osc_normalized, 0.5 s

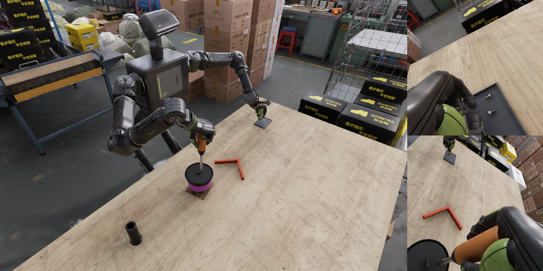R 504 -197 308, -1 1 -100, 26 97 0, 28, tips 15 23 124, 24 67 125, 6 67 125, -10 43 56, -21 41 51. L 420 484 19, 21 2 -98, 8 -100 0, 2, tips 18 -34 106, 18 -59 108, 7 -44 74, -10 -40 66, -21 -39 59. Base. Camera 950 -672 884, -52 57 -64, 74 67 -1

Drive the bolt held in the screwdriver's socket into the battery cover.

[0.179, -0.053, -0.054, 0.007, -0.006, 0.001, 0.73, 0.000, 0.000, 0.000, 0.000, 0.000, 0.000, 0.000, 0.000, 0.000, 0.000, 0.000, 0.000, 0.000, 0.000, 0.000, 0.002, 0.000, 0.001, 0.000, 0.000, 0.000, 0.95, 0.000, 0.000, 0.000, 0.000, 0.000, 0.000, 0.000, 0.000, 0.000, 0.000, 0.000, 0.000, 0.000, 0.000, 0.000, 0.000, 0.000, 0.000]
